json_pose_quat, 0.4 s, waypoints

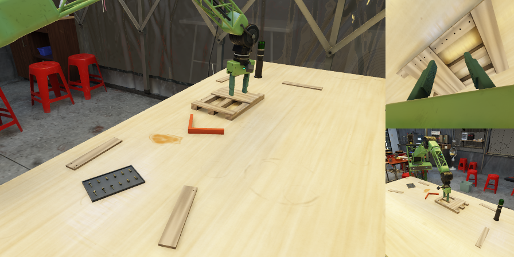R 1064 189 72, -3 0 -100, -99 -17 3, 62. Base. Camera 434 -833 506, 34 82 -45, 92 -38 0
{"arm": {"position": [1.064, 0.189, 0.072], "rotation": [0.010, 0.764, -0.645, -0.010], "gripper": 0.062}, "base": [0.000, 0.000, 0.000]}

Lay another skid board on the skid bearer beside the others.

{"arm": {"position": [1.016, 0.134, 0.076], "rotation": [0.024, 0.572, -0.820, -0.014]}, "base": [0.000, 0.000, -0.001]}
